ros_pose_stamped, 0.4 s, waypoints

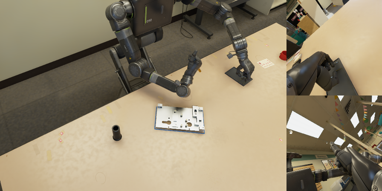R 387 23 261, -87 29 39, 49 64 59, 0, tips 67 94 79, 22 36 73, 5 31 69, -11 27 64, -28 39 74. L 565 349 18, 0 0 -100, -100 -7 0, 5, tips 17 -32 106, 18 -62 108, 6 -43 74, -10 -40 66, -21 -39 59. Base. Camera 1072 -720 1057, -54 35 -77, 54 84 0
right_pose: {position: {x: 0.3875, y: 0.0225, z: 0.2609}, orientation: {x: 0.103, y: -0.541, z: -0.411, w: 0.727}}
right_gripper: {position: 0.0000}
right_thumb: {thumb_x: 0.0667, thumb_y: 0.0942, thumb_z: 0.0794}
right_index: {index_x: 0.0219, index_y: 0.0359, index_z: 0.0735}
right_middle: {middle_x: 0.0048, middle_y: 0.0314, middle_z: 0.0691}
right_ring: {ring_x: -0.0112, ring_y: 0.0271, ring_z: 0.0640}
right_little: {little_x: -0.0275, little_y: 0.0392, little_z: 0.0739}
left_pose: {position: {x: 0.5650, y: 0.3489, z: 0.0182}, orientation: {x: 0.731, y: -0.682, z: 0.000, w: 0.002}}
left_gripper: {position: 0.0052}
left_thumb: {thumb_x: 0.0173, thumb_y: -0.0323, thumb_z: 0.1062}
left_index: {index_x: 0.0180, index_y: -0.0618, index_z: 0.1081}
left_middle: {middle_x: 0.0065, middle_y: -0.0432, middle_z: 0.0739}
left_ring: {ring_x: -0.0097, ring_y: -0.0401, ring_z: 0.0659}
left_little: {little_x: -0.0214, little_y: -0.0391, little_z: 0.0593}
base: {forward: 0.0000, left: 0.0000, turn_left: 0.000}

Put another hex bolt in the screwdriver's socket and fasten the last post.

right_pose: {position: {x: 0.3733, y: 0.0434, z: 0.2576}, orientation: {x: 0.106, y: -0.542, z: -0.410, w: 0.726}}
right_thumb: {thumb_x: 0.0643, thumb_y: 0.0956, thumb_z: 0.0800}
right_index: {index_x: 0.0222, index_y: 0.0361, index_z: 0.0686}
right_middle: {middle_x: 0.0049, middle_y: 0.0338, middle_z: 0.0625}
right_ring: {ring_x: -0.0115, ring_y: 0.0295, ring_z: 0.0588}
right_little: {little_x: -0.0276, little_y: 0.0393, little_z: 0.0710}
left_pose: {position: {x: 0.5649, y: 0.3477, z: 0.0114}, orientation: {x: 0.732, y: -0.682, z: 0.001, w: 0.002}}
left_gripper: {position: 0.0056}
left_thumb: {thumb_x: 0.0174, thumb_y: -0.0317, thumb_z: 0.1063}
left_index: {index_x: 0.0187, index_y: -0.0614, index_z: 0.1081}
left_middle: {middle_x: 0.0065, middle_y: -0.0434, middle_z: 0.0736}
left_ring: {ring_x: -0.0098, ring_y: -0.0401, ring_z: 0.0655}
left_little: {little_x: -0.0208, little_y: -0.0391, little_z: 0.0588}
